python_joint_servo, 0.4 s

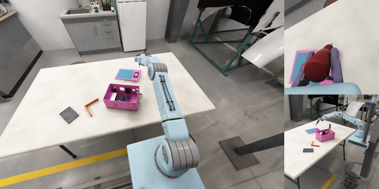R joints 7 73 10 44 -70 14 -115, 922 -71 954, 82 -15 -54, -25 -96 -10, 34. Torso joints 580. Base. Camera 14 166 1561, 61 -16 -78, -25 -97 0
arm.servo_j([0.119, 1.279, 0.178, 0.775, -1.230, 0.242, -2.001])
arm.gripper.move(0.034)
torso.move(0.580)
base.move(0.000, 0.000, 0.000)

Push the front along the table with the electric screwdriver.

arm.servo_j([0.086, 1.310, 0.124, 0.732, -1.249, 0.200, -1.931])
arm.gripper.move(0.000)
